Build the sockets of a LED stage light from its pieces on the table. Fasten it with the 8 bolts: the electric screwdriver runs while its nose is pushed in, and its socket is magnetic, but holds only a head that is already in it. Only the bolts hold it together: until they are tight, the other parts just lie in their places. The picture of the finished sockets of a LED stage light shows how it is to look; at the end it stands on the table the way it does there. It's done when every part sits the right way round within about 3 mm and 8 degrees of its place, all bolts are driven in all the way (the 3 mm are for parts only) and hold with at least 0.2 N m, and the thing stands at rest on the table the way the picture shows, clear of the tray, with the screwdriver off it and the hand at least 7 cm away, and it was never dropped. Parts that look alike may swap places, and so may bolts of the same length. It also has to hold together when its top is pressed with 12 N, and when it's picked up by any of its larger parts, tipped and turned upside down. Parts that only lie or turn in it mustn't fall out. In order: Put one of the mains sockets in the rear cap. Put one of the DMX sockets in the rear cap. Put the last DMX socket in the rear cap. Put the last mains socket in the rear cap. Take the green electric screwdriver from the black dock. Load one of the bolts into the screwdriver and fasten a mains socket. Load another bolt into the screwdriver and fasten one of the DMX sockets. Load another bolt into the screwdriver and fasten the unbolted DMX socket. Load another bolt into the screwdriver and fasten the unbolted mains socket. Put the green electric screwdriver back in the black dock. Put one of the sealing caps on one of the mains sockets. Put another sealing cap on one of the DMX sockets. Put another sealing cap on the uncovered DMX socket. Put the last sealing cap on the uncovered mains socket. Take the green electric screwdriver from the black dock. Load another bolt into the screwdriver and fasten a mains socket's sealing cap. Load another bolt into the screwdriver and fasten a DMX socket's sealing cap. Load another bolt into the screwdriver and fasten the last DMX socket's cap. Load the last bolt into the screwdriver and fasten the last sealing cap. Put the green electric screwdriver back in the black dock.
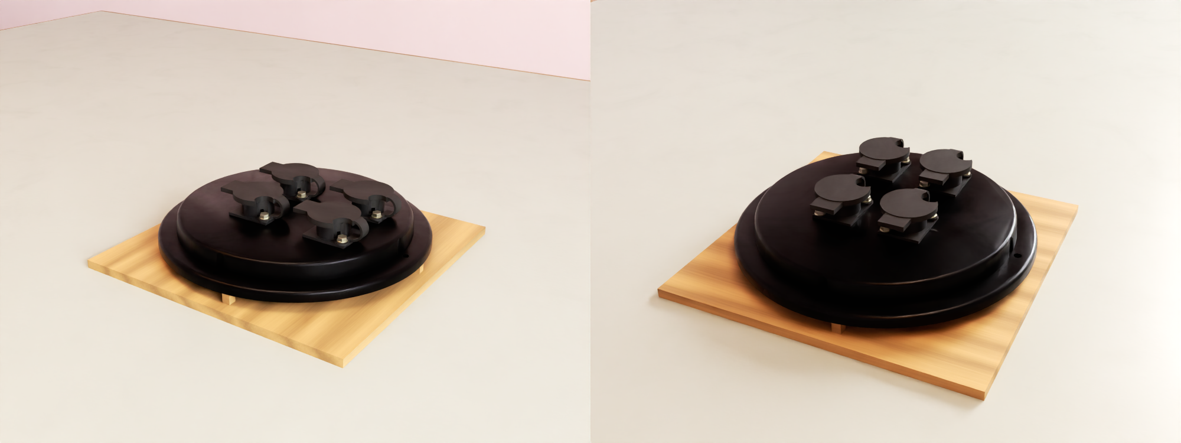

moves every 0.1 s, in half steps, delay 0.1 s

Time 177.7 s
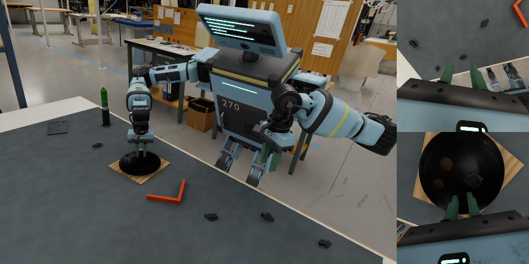C528 R447667494499600500401499483021e434595568 L562607406500600500464500593036e636573407

hold
hold
hold
L500500500500500500508
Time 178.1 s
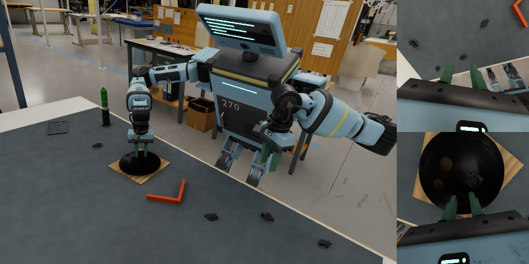C528 R447667494499600500401499483028e434595568 L562607406500600500464500593036e636573407

R501506501 L503504497
R501502501 L507510490500496500500
R501492501 L516520477500490500500
R500476503 L525530466500486500500
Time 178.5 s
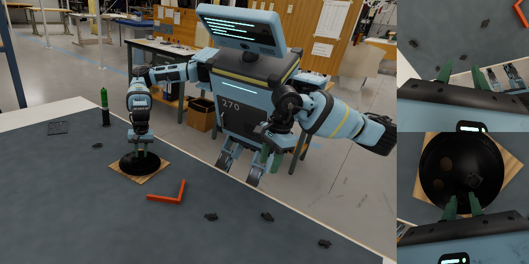C528 R447667494500600500401500483029e434595569 L563608404500600500462500592044e638574407

R497454500 L535540456500482500500
R499438499500502500500 L542550449500476500500
R499426499500506500500e496468504 L546556441500474500500
R499418501500510500500 L551556438500472500500
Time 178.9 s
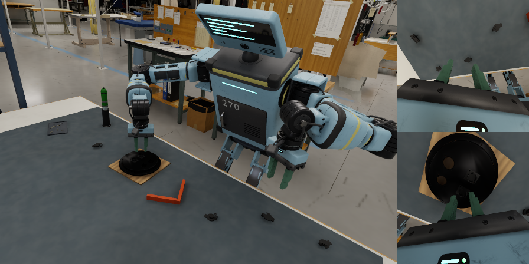C528 R447656494500600499401499484029e433590570 L571618394500600501447500585044e646578410

R500414500500512500500 L552554437500472500500
R500414500501514499500 L551556435500472500500
R500410500501516499500 L551554435499472499500
R500410503500518500500e497462497 L550552437499474499500
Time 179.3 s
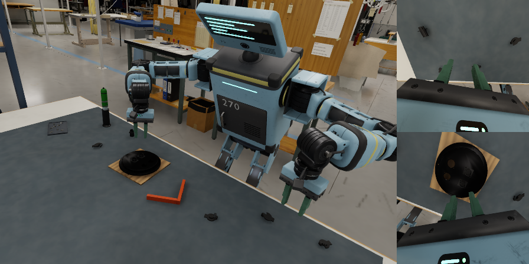C528 R446636494500600499400500494029e433583570 L582630379500600501430499572044e652581413

R502410504500518500500 L550552437499474501500
R506412505501518499500 L548554441499472501500
R507424504501516499500 L547554443499472499500
R507440501501512501500 L548556441499472499500e496508499
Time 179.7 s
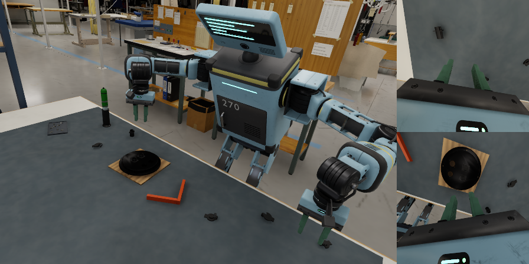C528 R447616495500600499400500508029e432576570 L593642366500600501417500556044e653584414

R504458501501508501500 L544552446500476500500
R503472503501506499500 L536542454499480501500
R501486501 L527534468497486500500
R500494500 L517522478499490499500
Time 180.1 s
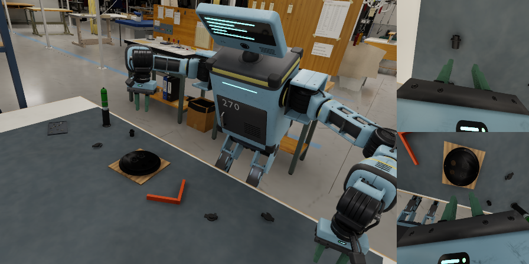C528 R448608496500600500401500514029e432573568 L602653355500600501408500540044e651586413

L509512487
hold
hold
hold
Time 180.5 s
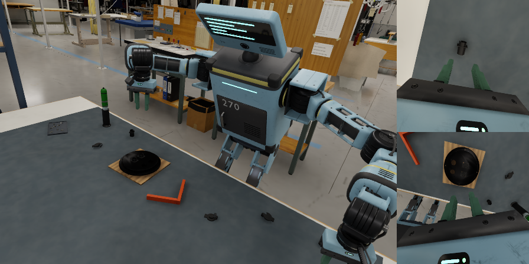C528 R448607496500600500401500514029e432573568 L604655353500600501407500538044e650587413

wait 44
L500502500500500500494
L501508499500498500500
L503518494
L504530493
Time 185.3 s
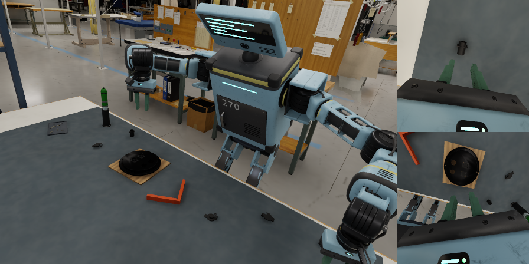C528 R448607496500600500401500514029e432573568 L604656352500600500407500537038e650588412

L505542491500498500500
L502552491
L500556492500498500500
L501550496
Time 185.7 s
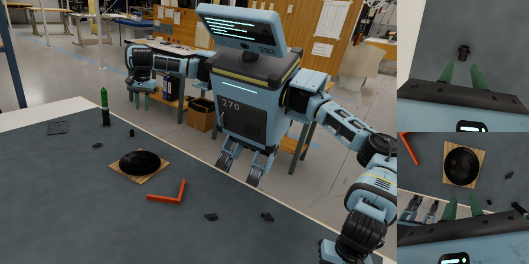C528 R448607496500600500401500514029e432573568 L605666350500600501407500536038e646592412

L501540499
L503526500
L500518500
L501510499
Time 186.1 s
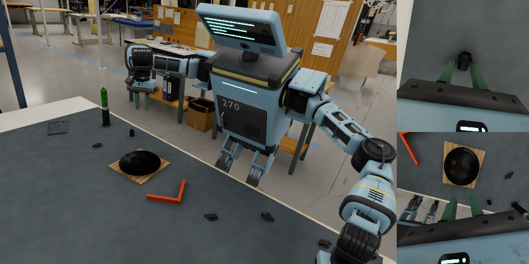C528 R448607495500600500401500514029e432573568 L605674350500600501406500535038e644595412

hold
hold
hold
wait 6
L500500500500500500462
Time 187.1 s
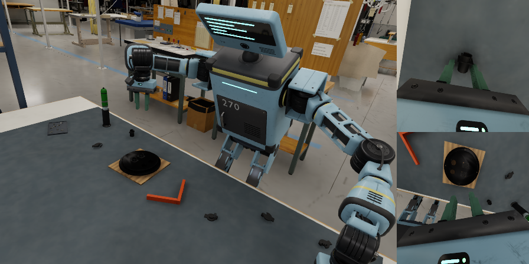C528 R448608495500600500401500514029e432573568 L605675350500600501406500535038e644595412

hold
hold
hold
hold
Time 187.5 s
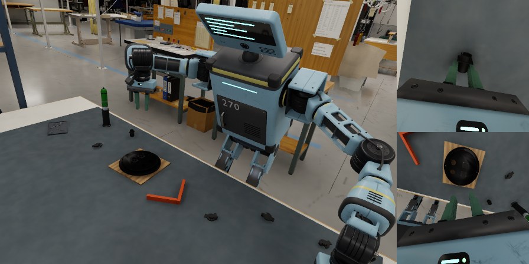C528 R448608495500600500401500514029e432573568 L605675350500600501406500535023e644595412

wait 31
L500498500
L499490499
L499478499e506484497
R503500497499502499500 L499466499
R511502491497508497500 L496452502
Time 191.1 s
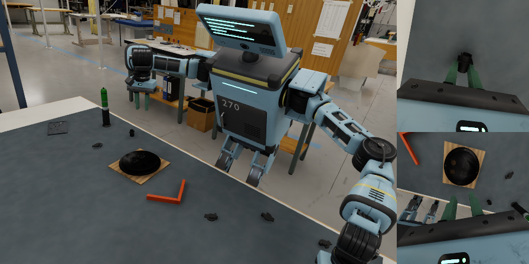C528 R448608495501600500401501515029e432573568 L605671350500600501406500535023e645593411

R520502481494514492500 L492440506500504503500
R534506469489524485500e501500490 L482440516502510504500
R550508454488534478500 L466444531502516507500
R561508442486540471500 L452456543502522510500
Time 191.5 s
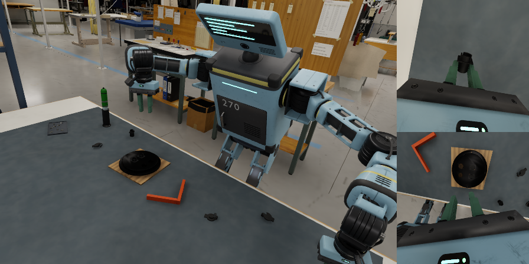C528 R456608488510599492406512532029e432574565 L600657353497600501409497542023e649588412

R569508433486546465500 L439472552503530514500
R573504426487550461500 L429478560501534517500
R576506423490548458500e503520467 L425480564501536517500
R576508423491548457500 L425480564499538518500
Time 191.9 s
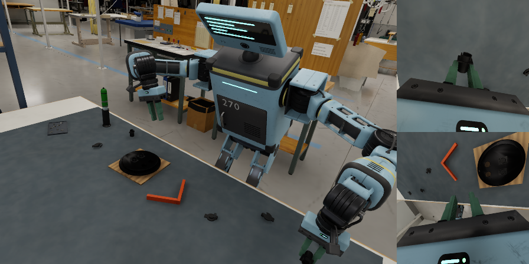C528 R472610473532592476430540560029e433579558 L586652366486599503423487563023e652587414

R576508423494546454500 L426482566498536520500
R573510426497540456500 L429484568497536519500
R568514432498534460500e510530460 L429480565497536519500
R560522441500526467500 L432478565495536520500e494498495
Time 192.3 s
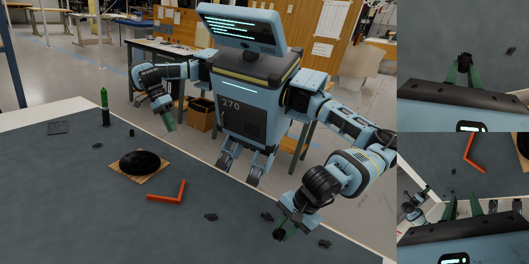C528 R488613456550578461468558575029e435585549 L570648381474596507446480582023e652587414

R552528452500518476500 L432476568494536519500
R540526466499510486500 L431476567491534519500
R525518479498504493500 L429480563491534519500
R512514490 L428482561491534522500
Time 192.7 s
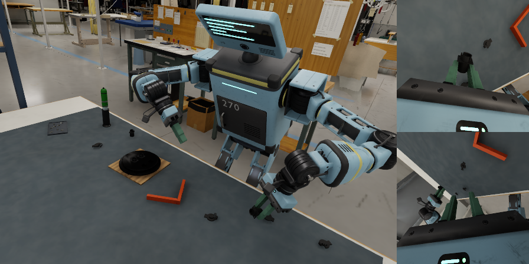C528 R497618448555571457482561577029e437591543 L554643396462592509473480594023e649588412

R503506497 L426480563490534520500
R501502501 L428480564487534520500e467506489
L428478567487532520500
L428478567485530522500
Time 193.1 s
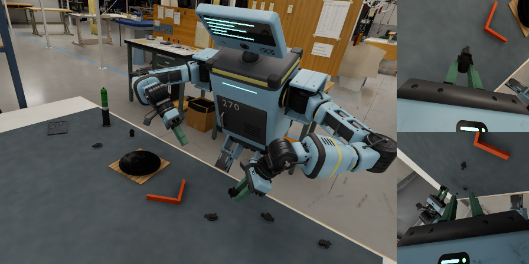C528 R497619448555571456482561577029e437591542 L538638410451586512501487599023e642590410

L429480568485532522500
L428478570484532521500e451510488
L427478568483530522500
L428480567483528522500
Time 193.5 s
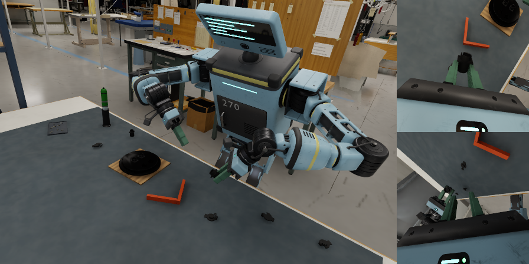C528 R497619448555571456482561577029e437591542 L522634425441579515526502597023e631593407

L429484565484526521500
L436488558484522518500
L446494548487516515500e448510498
L458500534491512510500
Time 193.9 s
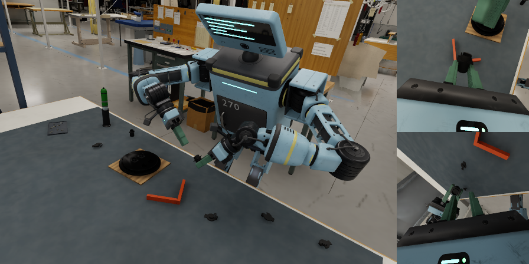C528 R497619448555571456482561577029e437591542 L508631438433572516540517590023e618596406

L471504517493508507500
L483506506
hold
hold
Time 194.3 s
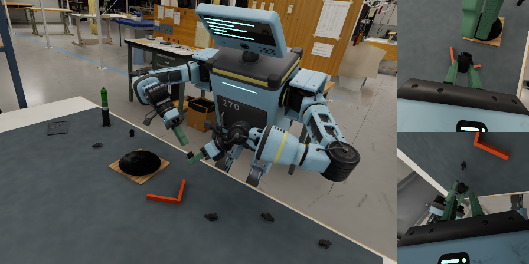C528 R497619448555571456482561577029e437591542 L504632440431571517543521588023e614598407

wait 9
R500502497
R501506496
R504510493
R507512490500502500500
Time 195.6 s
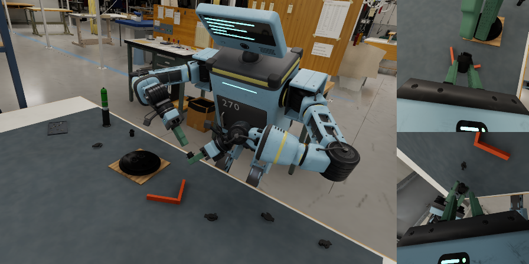C528 R497620448555571456482561577029e437592542 L504632440431571517543521588023e614598407

R509514487
R509516484
R511516485
R507512490499500499500
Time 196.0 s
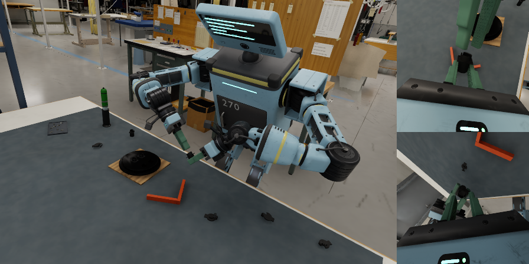C528 R500623444555571456483561577029e439594538 L504632440431571516543521588023e614598407

R504508493
hold
hold
hold
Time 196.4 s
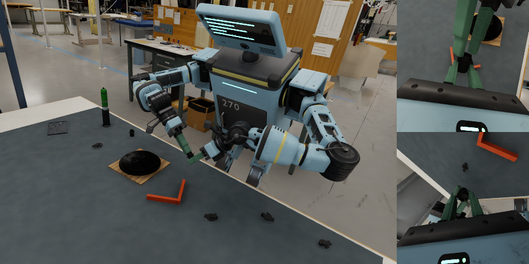C528 R500624443555570456483562577029e439595538 L504632440431571517543521588023e614598407

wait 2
R501502499
R506504497
R507506495
R507508495
R507508498e501496496
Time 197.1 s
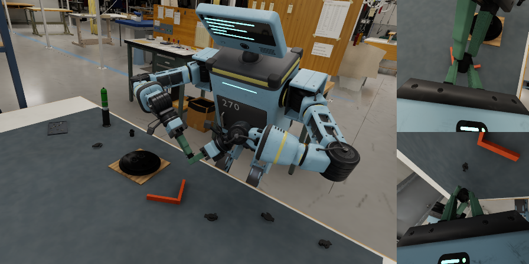C528 R502626442556570456483562577029e440595537 L504632440431571517543521588023e614598407

R507508498
R507506498
hold
R500498500 L500498500
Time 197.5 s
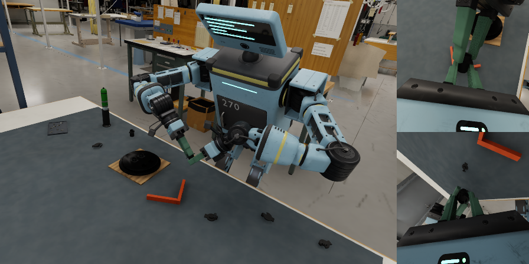C528 R503627442555570455484562577029e440595536 L504632440432571516543521588023e615598407

hold
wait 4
R500500500500500500471
hold
hold
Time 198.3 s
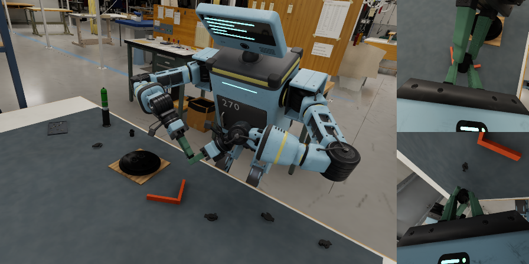C528 R503626442555570456483562577022e440595536 L504632440431571516543521588023e615598407

hold
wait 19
L499500501500500500515
L499500501500500500514
hold
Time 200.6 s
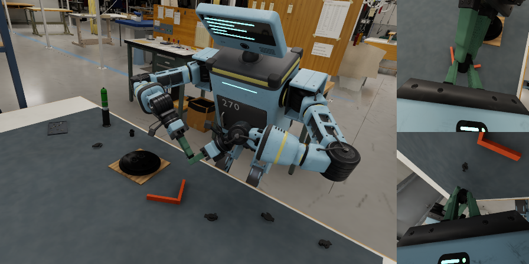C528 R502626442556570456483562577021e440595536 L504632440431571516543521588029e614598407

hold
L504498498
L508492497
L520484493500498497500
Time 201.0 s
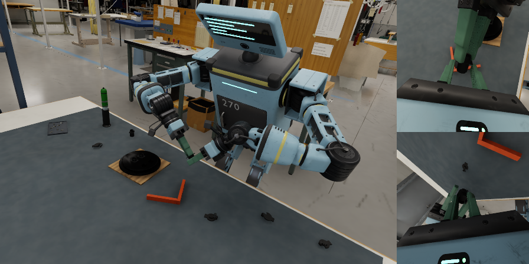C528 R503626442555570456483562577021e440595536 L504632440431571516543521588037e615597407

L531476487503496494500
R499500501 L544468481505492488500
R496502502500498503500 L558464472509486481500
R489506506498494509500 L568466464513480474500
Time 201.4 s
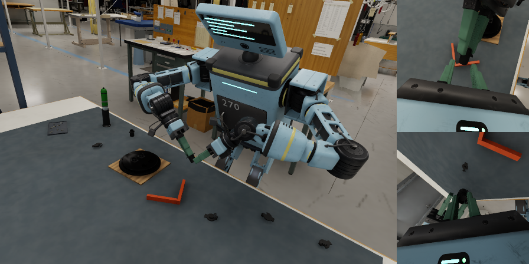C528 R502626442555570456483562577021e440595537 L512626437435575515540516590037e622592406

R477510517495486517500 L573470456514474467500
R460516526493478526500 L576472450514468461500e528452499
R444522535490468534500 L578472447511464458500
R430528544489460542500 L582472445508462459500
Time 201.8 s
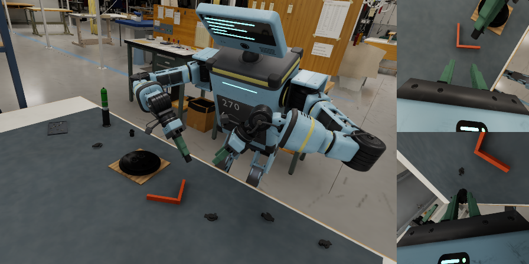C528 R496629446550577459464561570021e438593541 L529619427453588511521499598037e630582406

R425534553491454546500 L585470445508460459500
R423536560491448549500 L585468445507460460500
R422540562494446548500e488482540 L581470447503458462500
R421540560499444545500 L571474451498462463500e509468502
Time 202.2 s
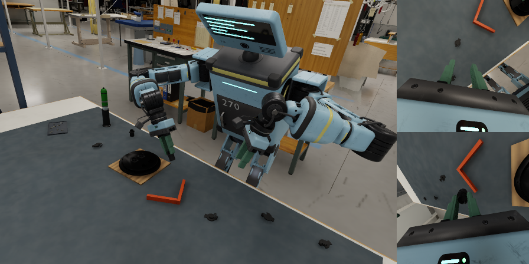C528 R479637459534589468423545544021e435590550 L547612415479598506490492599037e634575406

R422538556502442545500 L560478458497468470500
R424536550503444541500 L547484467496474478500
R430540547506448535500 L533492479496482483500
R439540540506456529500 L519494488498490490500
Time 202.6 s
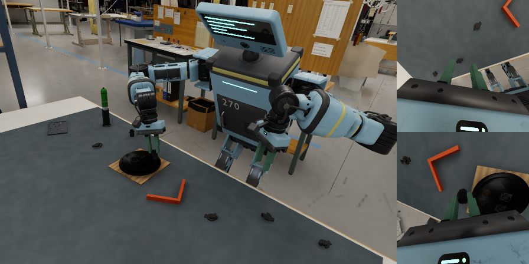C528 R462645471515597480402516506021e434588557 L560608407498600501467498594037e636571407

R455540532505466521500
R470540521506478514500
R485538511503490508500
R496532502500496503500
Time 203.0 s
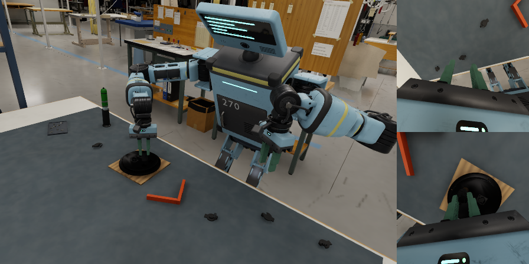C528 R453654477505599486401502484021e434590559 L561607406501600500464500593037e636571407

R500520500
R500510500
hold
hold
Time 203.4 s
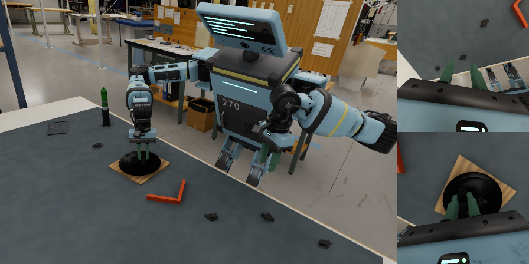C528 R453658477504599486402502483021e434591559 L561607406501600500464500593037e636571407

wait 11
R501502499
R504506498
R504510498
R501510499
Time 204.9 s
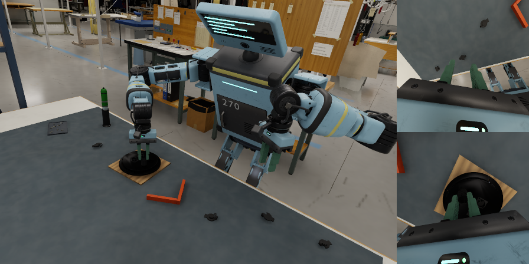C528 R453659477504599486402502483021e434592559 L561607406501600500464500593037e636571407

R500508500e498496496
R499504501
hold
R499500504
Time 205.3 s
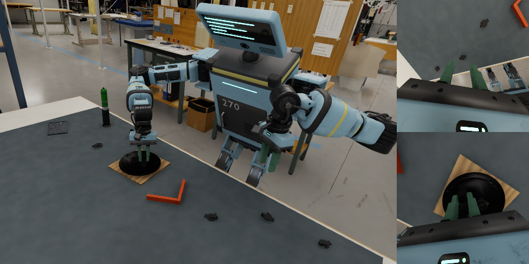C528 R453661477504599486402502483021e434591558 L561607406501600500464500593037e636572407

hold
R499502504
hold
R497500503501500501500
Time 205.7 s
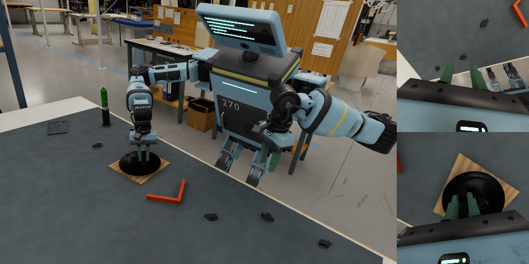C528 R453661477504599486402502483021e434591559 L561607406501600500464500593037e636572407

R499500501504500501500
R499502501509500502500
R500502500510500504500
R500504500510500504500
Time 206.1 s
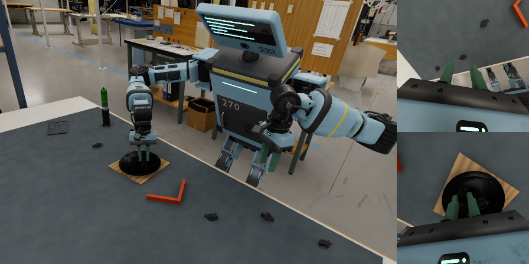C528 R453661477504599489402502483021e434591556 L561607406501600500464500593037e636572407

R499506499510500504500
R500508497510500504500
R500510497510500504500 L500500500
R500510497507500504500
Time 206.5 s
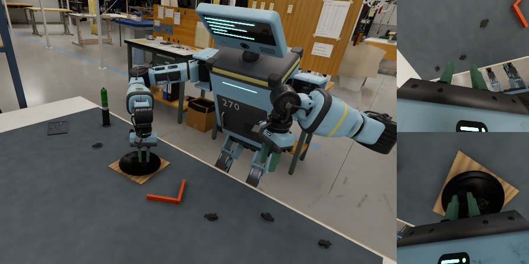C528 R453662477501600496401500483021e435592551 L561607406501600500464500593037e635572407

R500510497
R501510499
R501510499500500500500
R501512499
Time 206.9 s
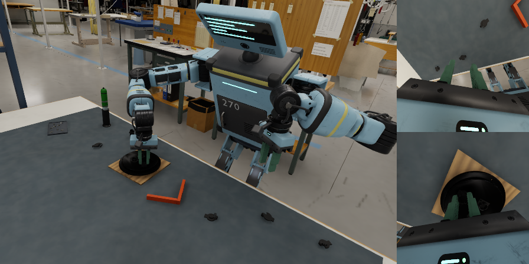C528 R453664476499600499401499483021e435593550 L561607406501600500464500593037e636572407

R500512497
R499510499
R499508499
hold
